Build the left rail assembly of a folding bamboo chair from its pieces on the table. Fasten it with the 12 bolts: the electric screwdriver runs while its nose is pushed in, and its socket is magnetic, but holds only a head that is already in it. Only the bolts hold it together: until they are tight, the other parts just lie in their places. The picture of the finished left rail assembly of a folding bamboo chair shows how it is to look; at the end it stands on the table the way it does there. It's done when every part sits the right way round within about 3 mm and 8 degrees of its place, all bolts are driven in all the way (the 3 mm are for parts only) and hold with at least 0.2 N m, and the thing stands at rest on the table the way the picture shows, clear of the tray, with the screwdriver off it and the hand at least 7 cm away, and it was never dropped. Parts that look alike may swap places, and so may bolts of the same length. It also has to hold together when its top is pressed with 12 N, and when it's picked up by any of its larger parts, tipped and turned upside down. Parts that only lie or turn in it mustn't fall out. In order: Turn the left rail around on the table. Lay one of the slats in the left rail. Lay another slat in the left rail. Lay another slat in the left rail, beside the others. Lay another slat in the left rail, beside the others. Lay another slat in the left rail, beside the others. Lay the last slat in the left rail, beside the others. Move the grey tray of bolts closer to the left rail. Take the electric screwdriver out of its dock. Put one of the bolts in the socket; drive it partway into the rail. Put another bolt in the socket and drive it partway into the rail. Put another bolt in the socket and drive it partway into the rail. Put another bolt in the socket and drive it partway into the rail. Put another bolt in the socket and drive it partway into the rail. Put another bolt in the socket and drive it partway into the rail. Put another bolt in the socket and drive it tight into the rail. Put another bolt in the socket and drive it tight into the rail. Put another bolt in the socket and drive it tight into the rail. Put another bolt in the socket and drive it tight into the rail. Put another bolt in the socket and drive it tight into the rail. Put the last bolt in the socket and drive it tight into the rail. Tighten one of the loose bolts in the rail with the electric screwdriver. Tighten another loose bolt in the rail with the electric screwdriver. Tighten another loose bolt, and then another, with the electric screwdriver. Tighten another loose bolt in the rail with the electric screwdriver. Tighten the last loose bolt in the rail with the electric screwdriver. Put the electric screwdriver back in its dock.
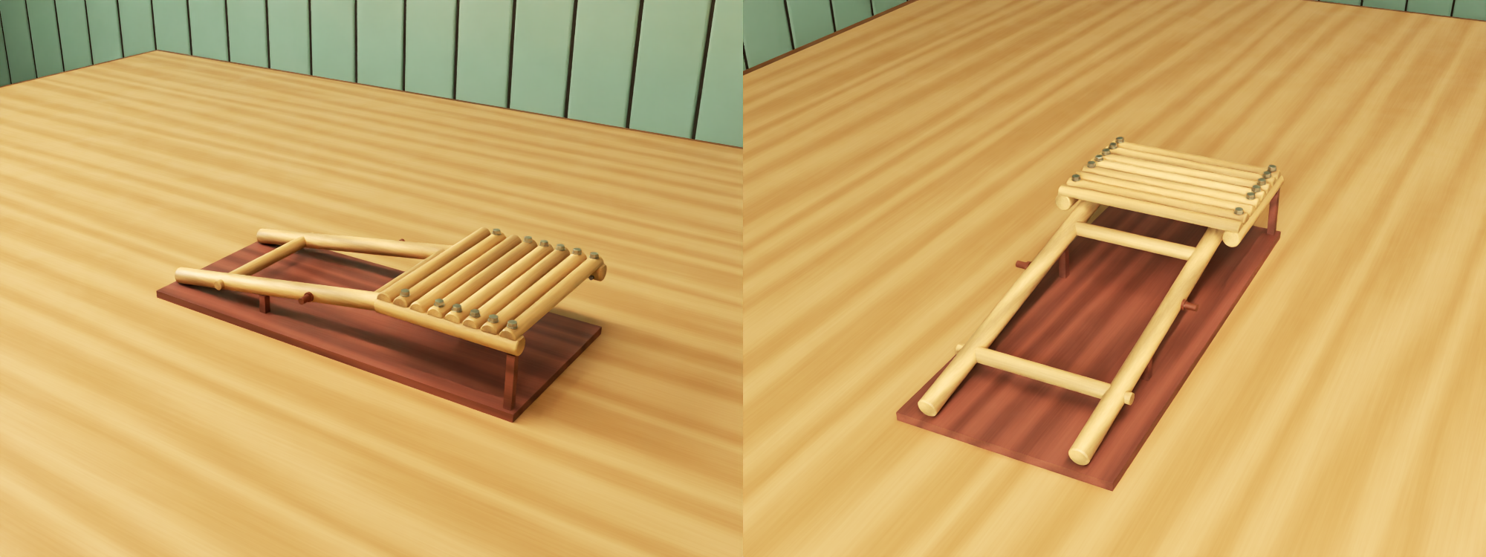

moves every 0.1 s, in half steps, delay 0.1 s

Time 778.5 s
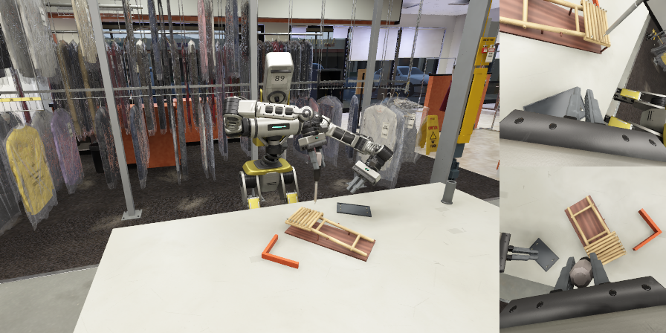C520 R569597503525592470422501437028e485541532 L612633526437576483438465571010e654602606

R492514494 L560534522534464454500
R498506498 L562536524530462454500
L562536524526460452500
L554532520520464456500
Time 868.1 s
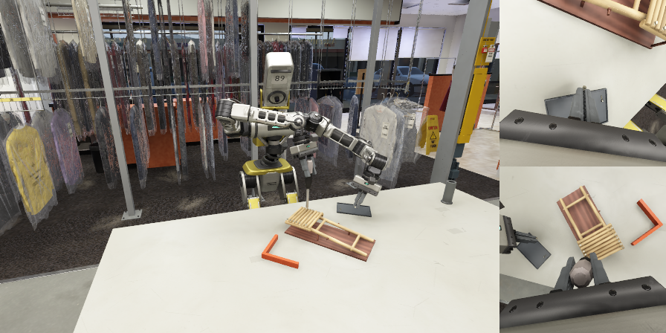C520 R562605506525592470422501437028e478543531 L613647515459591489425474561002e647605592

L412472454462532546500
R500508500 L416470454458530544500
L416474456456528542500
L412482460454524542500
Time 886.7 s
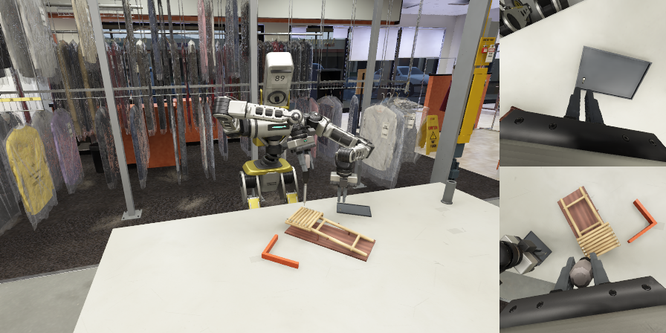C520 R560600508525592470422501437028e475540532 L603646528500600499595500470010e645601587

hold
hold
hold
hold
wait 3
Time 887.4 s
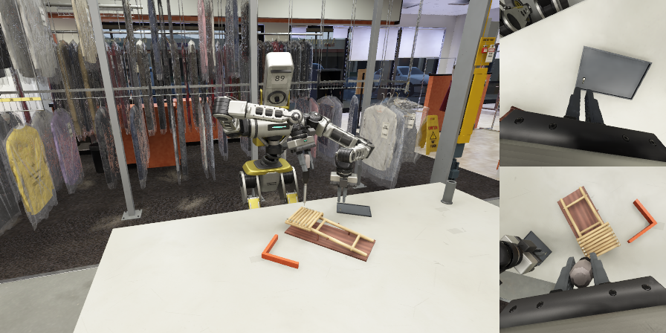C520 R560600508525592470422500437028e475540532 L603646528500600499595500470010e645601587

hold
hold
hold
hold
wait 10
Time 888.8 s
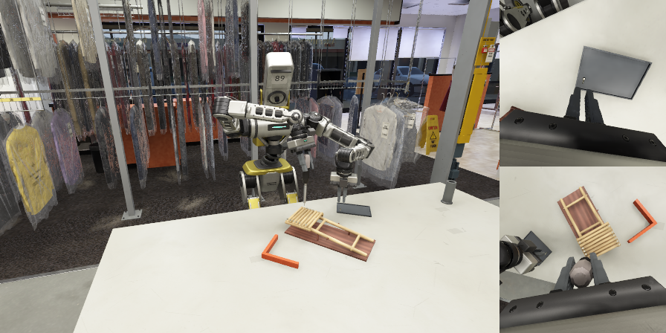C520 R560600508525592470422500437028e475540532 L603646528500600499595500470010e645601587

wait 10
R500500500 L500502500502500500500
R500502500 L500508502502500504500
R500506500 L500516504502500508500
R502508500 L504530508504498512500
R500508498 L504538508506498516500
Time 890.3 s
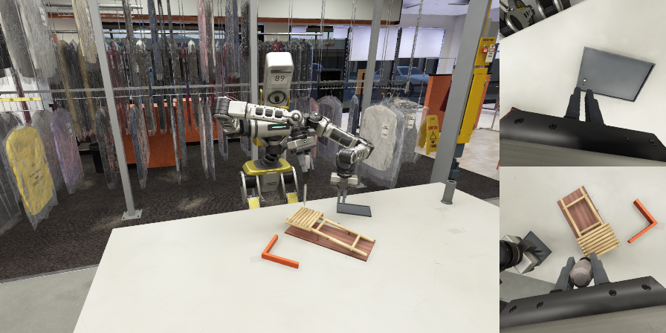C520 R560601508525592470422501437028e475541531 L603649529496600501595504470010e646603589

R500506498 L502536508504500514500
R498506500 L500530506502500508500
R500506502 L500520504
R500506502e502496502 L500512500
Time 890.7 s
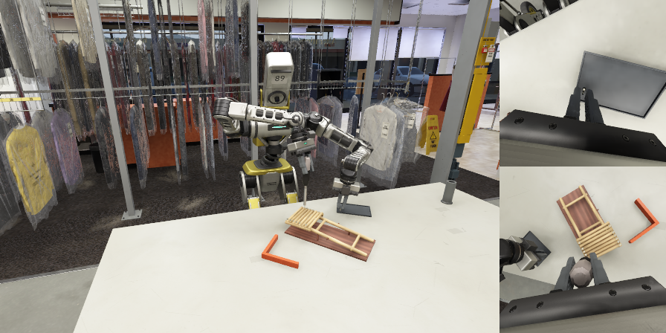C520 R560602508525592470422500437028e475541531 L604656531488599504595513471010e646605591

R500504500 L500508500
hold
L500502500
L500502500502500500497
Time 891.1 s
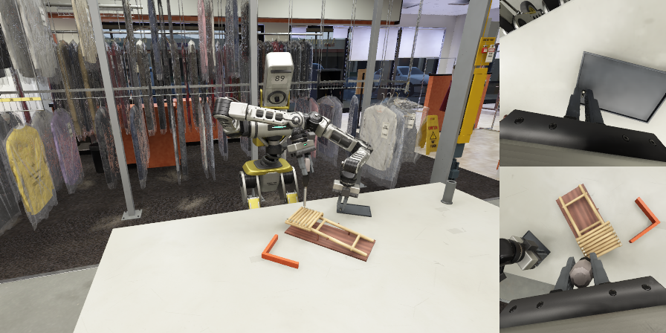C520 R560603508525592470422500437028e475541531 L604657530488599504595513471010e646605591

hold
hold
R500498500
L502502500500500500497
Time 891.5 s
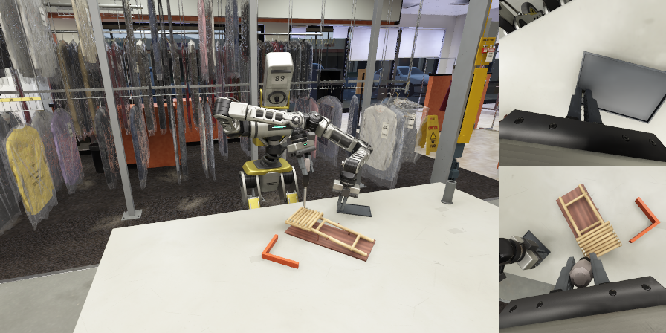C520 R560603508525592470422500437028e475541531 L604657530487599505595513471006e646605591

L504502500
L506502500
L508502498
L508502498
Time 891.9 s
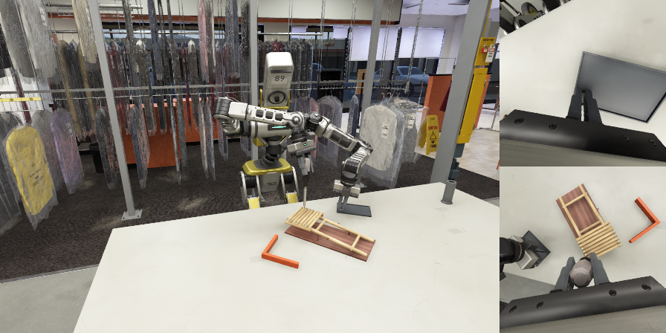C520 R560603508525592470422501437028e475541531 L604657530487599505595514471006e646605591

hold
L504502500500500500504
hold
hold
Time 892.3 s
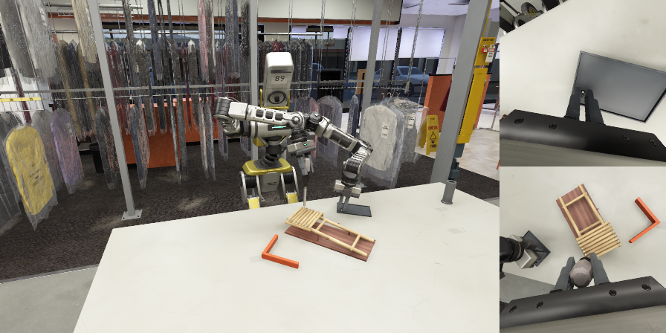C520 R560603508525592470422500437028e475541531 L605657530487599505595514470010e646605591

hold
L500500498498498498500
L500500496498498494500
L500502494496500490500
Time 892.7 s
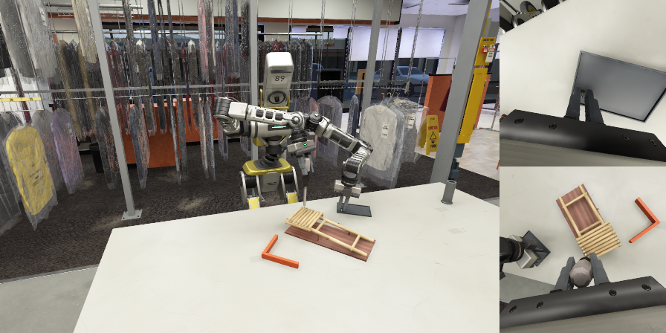C520 R560603508525592470422500437028e475541531 L605657530489599504595512471010e646605591

L498500490494502484500
L496500490494502484500
L496502492496500488500
L498504496
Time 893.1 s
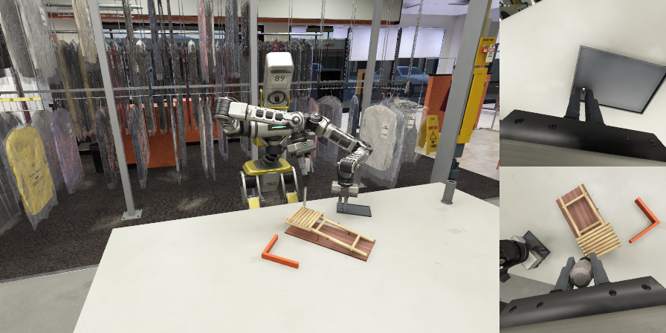C520 R560603508525592470422500437028e475541531 L605658528500600500596500470010e645605588

L498504500
hold
L500504500
L500504500500500500497
hold
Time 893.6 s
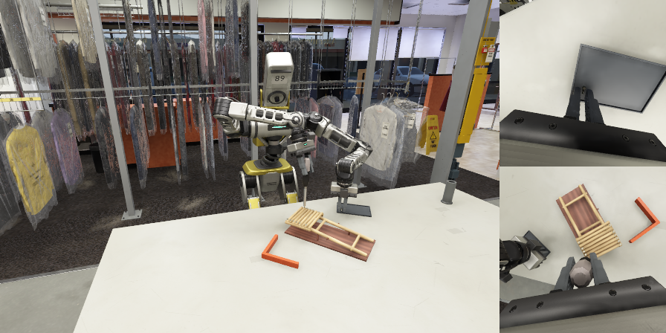C520 R560603508525592470422500437028e475541531 L604658528500600500596500470004e644605588

L500504500500500500497
hold
hold
hold
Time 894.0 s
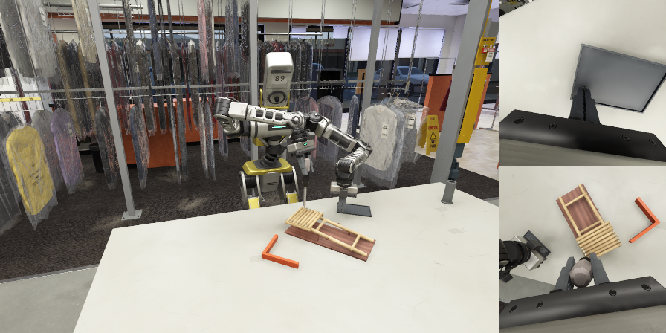C520 R560603508525592470422500437028e475541531 L604658528500600500596500470002e644605588

hold
L502504500500500500504
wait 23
R502500498
hold
R500502500
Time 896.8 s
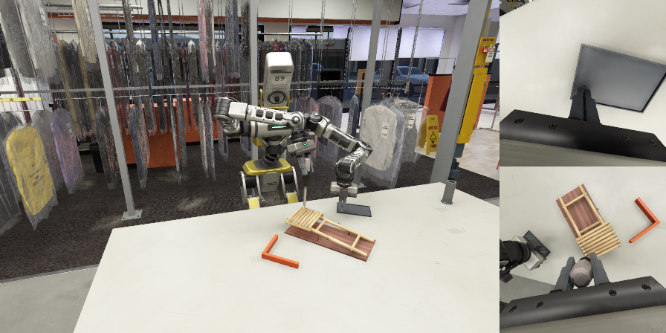C520 R560603508525592470422501437028e475541531 L604658528500600500596500470002e644605588

R500502500
R500504500
R500504500
hold
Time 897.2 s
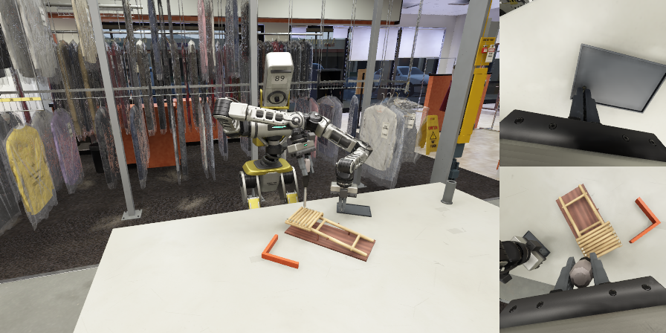C520 R560604507525592470422501437028e475542531 L604658528500600500596500470002e644605588

R500504500
hold
hold
hold
hold
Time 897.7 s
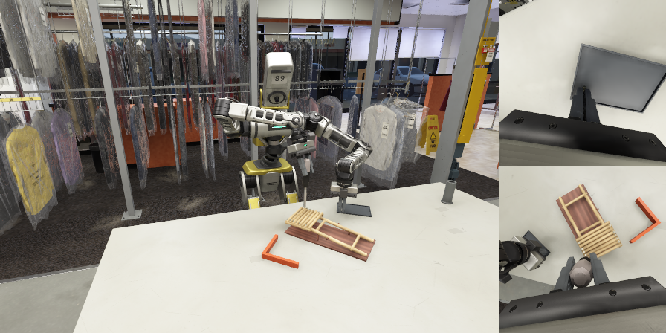C520 R560604507525592470422500437028e475542531 L604658528500600500596500470002e644605588

hold
hold
hold
hold
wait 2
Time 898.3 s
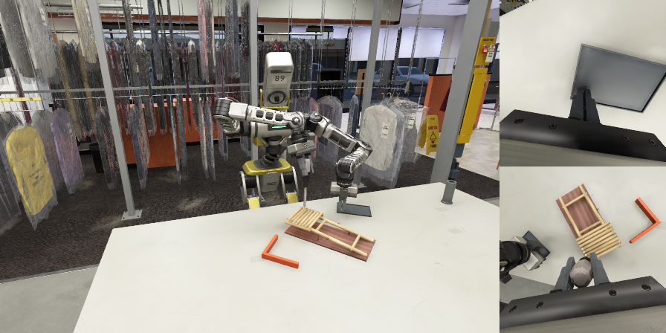C520 R560604507525592470422500437028e475542531 L604658528500600500596500470002e644605588

R498504500
R498504502
R496502502
hold
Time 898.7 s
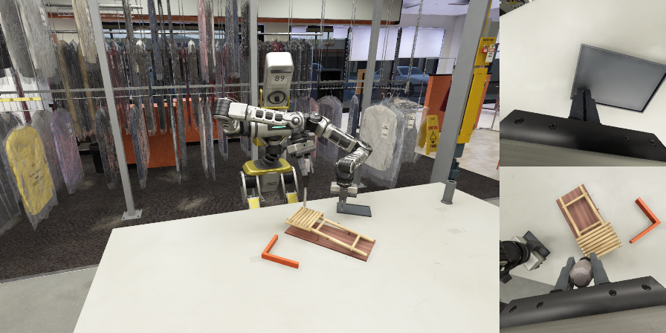C520 R560604508525592470422501437028e475542531 L604658528500600500596500470002e644605588

R498504498
hold
R500502496
R502502496
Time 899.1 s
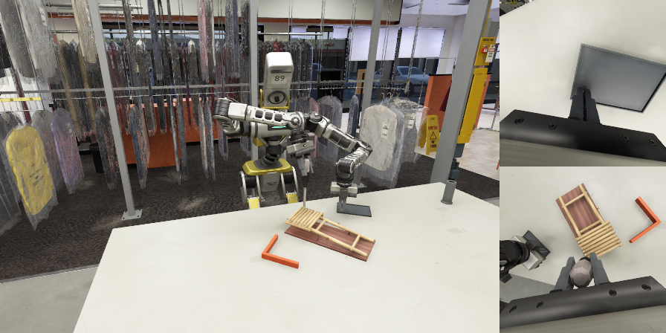C520 R559604508525592470422501437028e475542531 L604658528500600500596500470002e644605588

R504502498
R504502500
hold
R502502502
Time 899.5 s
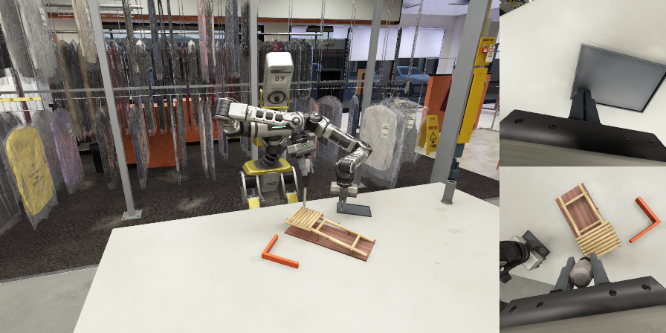C520 R560604508524592470422500437028e475542531 L604658528500600500596500470002e644605588

R500502502
R500502502
R498502500
hold
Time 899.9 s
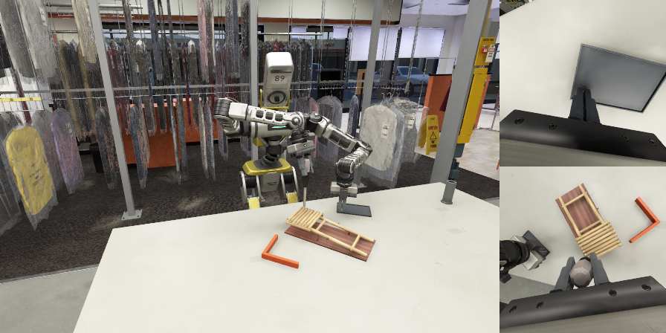C520 R560604508525592470422500437028e475542531 L604658528500600500596500470002e644605588

hold
hold
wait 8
L500502500500498500500
L500494500500492504500
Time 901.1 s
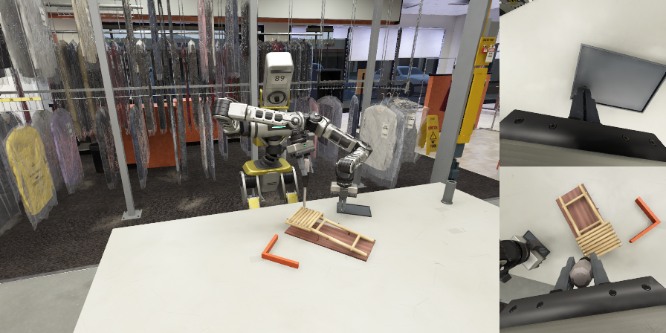C520 R559604508525592470422501437028e475542531 L604658528500600500596500471002e644605588

R500504500 L496482500500486508500
R500508500 L494470496500476516500
R500510500 L490464490500464522500
L484470480502454528500
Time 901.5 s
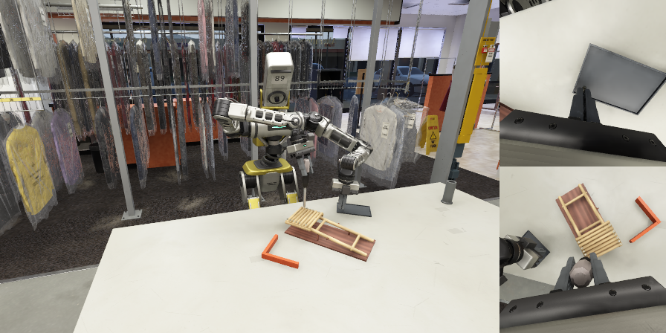C520 R559604508525592470422501437028e475542531 L603653527491600499599508485002e645605589

R500508498 L476478470504450534500
R500510498 L474484466506448536500
L474484464510446536500
L472484462512446538500
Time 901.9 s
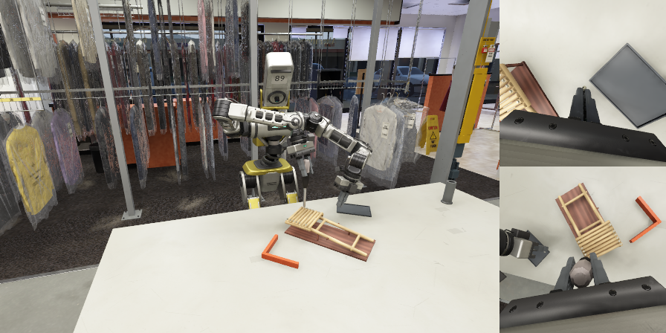C520 R559605508525592470422501437028e475542531 L598648520465593494589536529002e644607589

L472484464516448538500
L474482466520452538500
L474482466522454540500
L474482464524454540500
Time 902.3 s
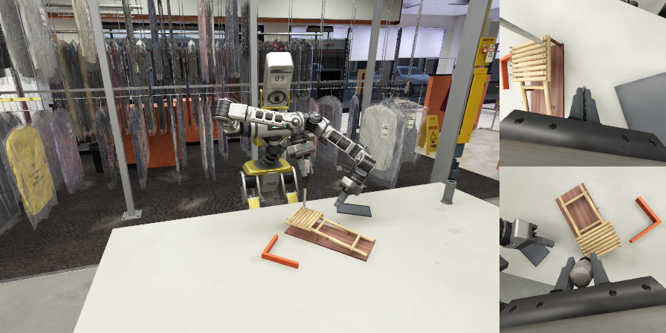C520 R559605508525592470422501437028e475542531 L592644513444582489562550561002e642609588

R500508500 L474482464528456540500
L474480464532460542500
L474480466534464542500
L474482466536466542500
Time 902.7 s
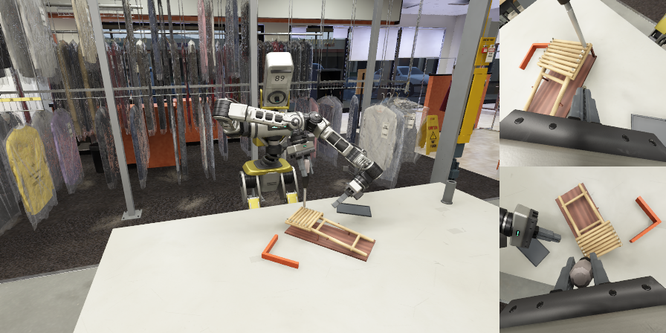C520 R559605508525592470422500437028e475542531 L587640505425564484521546586002e637613585

L470484468536468544500
R500508500 L464492470538470544500
L458500476538474542500
L456508484534480536500
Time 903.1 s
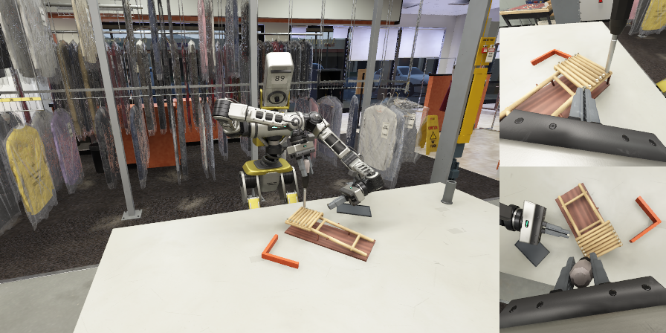C520 R559605508525592470422500437028e475542531 L579637498411541480487520597002e631616582

L460512488526486526500
L472514492516492516500
L484516496506496508500
L492514498
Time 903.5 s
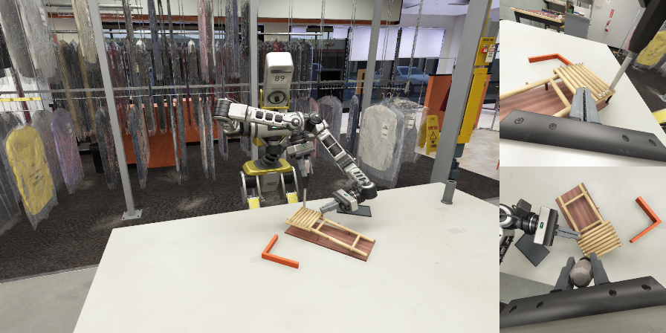C520 R559605508525592470422500437028e475542531 L571640496407528477476500597002e624621581

L496512498
R500508500 L500510500
L500510500502500498500
hold
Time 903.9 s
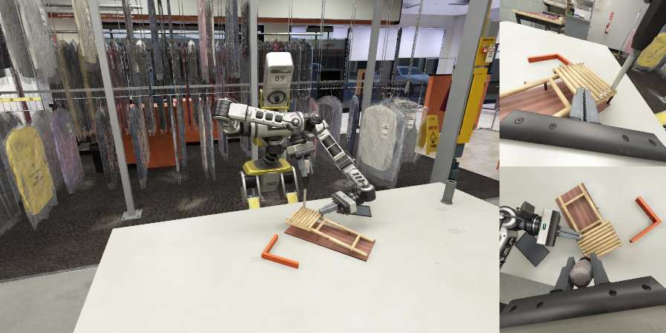C520 R559605508525592469422500437028e475542531 L571641496406527477476500597002e623621580

hold
R500508500
hold
hold
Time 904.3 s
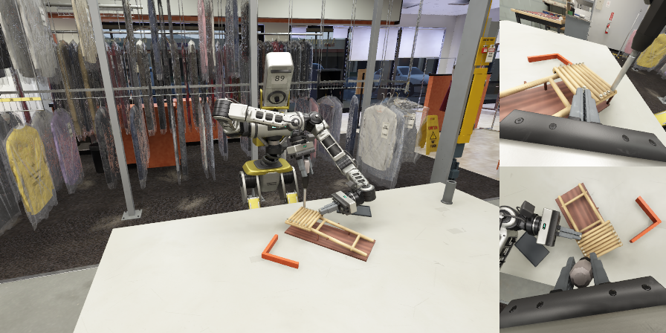C520 R559605508525592469422500437028e475542531 L571641496406527477476500597002e623621580

hold
R500508498
hold
R500510500
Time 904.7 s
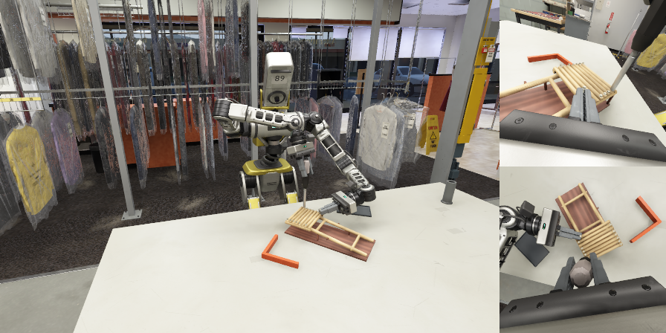C520 R559606508525592470422500437028e475542531 L571641496406527477476500597002e623621580

hold
hold
R500508498
hold
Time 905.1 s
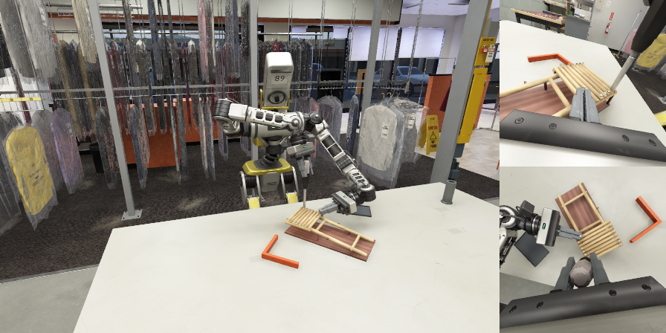C520 R559606508525592469422500437028e475542531 L571641496406527477476500597002e623621580

hold
hold
hold
hold
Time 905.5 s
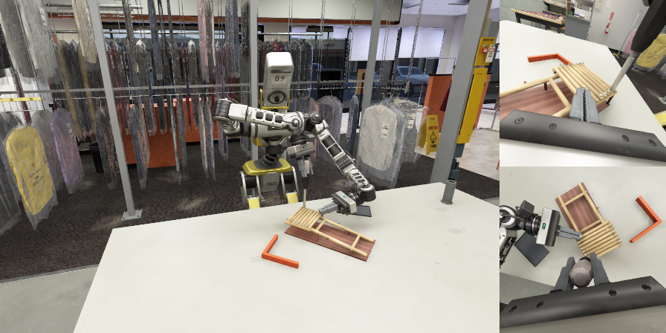C520 R559606508525592470422500437028e475542531 L571641496406527477476500597002e623621580

hold
hold
hold
R500508498
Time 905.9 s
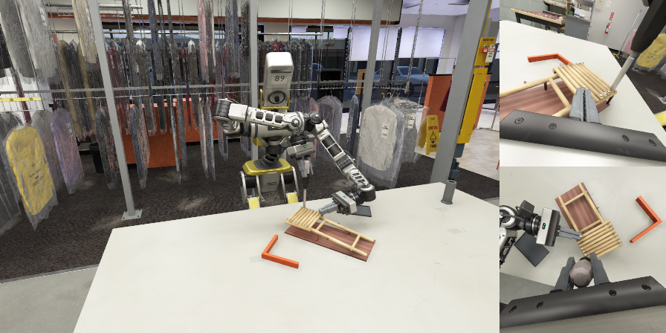C520 R559606508525592470422500437028e475543531 L571641496406527477476500597002e623621580

hold
hold
R500508500
hold
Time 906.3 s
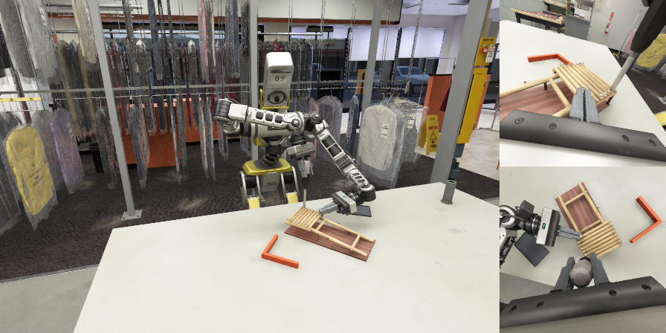C520 R560606508525592470422500437028e475543531 L571641496406527477476500597002e623621580

hold
hold
hold
hold
